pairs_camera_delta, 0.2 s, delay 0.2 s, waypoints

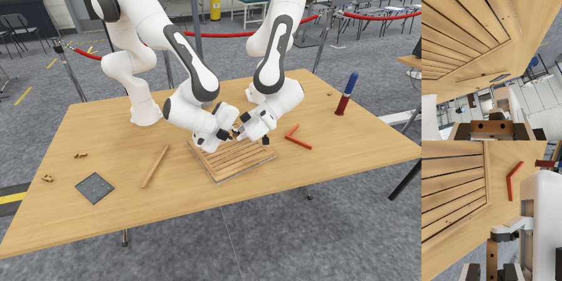R 83 -24 848, 81 29 50, 50 -80 -34, 22. L 112 -24 856, -76 59 26, 0 40 -92, 40. Camera 1467, -5 -75 -65

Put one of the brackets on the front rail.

R: position x=+6 y=+2 z=+4 rotation rx=-0.1 ry=-0.3 rz=+0.9 | L: position x=+1 y=+0 z=+0 rotation rx=-0.2 ry=+0.2 rz=+0.0 grip=-10
